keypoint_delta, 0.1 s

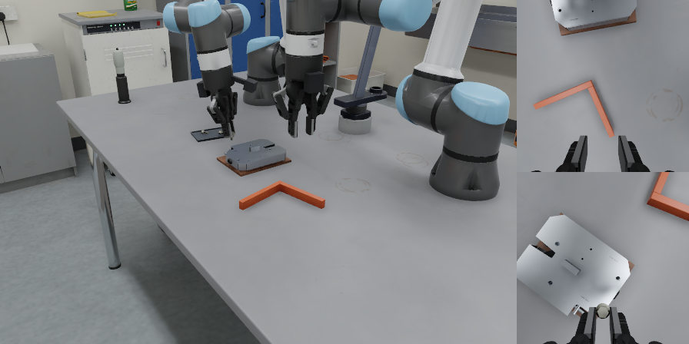R -79 391 1071, 17 98 -5, -36 1 -93, 14. L 90 326 903, 0 100 0, 92 0 40, 31. Camera 498, 0 44 90, 100 1 0

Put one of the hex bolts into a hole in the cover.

R497514489521494470530492494 L500500500504500502496500498
